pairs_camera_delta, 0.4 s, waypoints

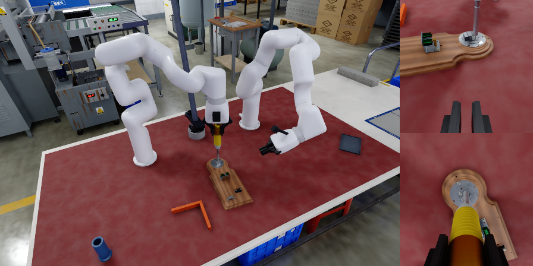R 79 -14 1070, 6 80 60, 99 1 -12, 34. L 313 81 1137, -86 44 24, -8 -59 80, 10. Camera 858, -6 -80 -60

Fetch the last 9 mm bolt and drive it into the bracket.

R: position x=+2 y=+0 z=+0 grip=-13 | L: position x=+0 y=+0 z=+0 rotation rx=+0.0 ry=+0.0 rz=-0.1
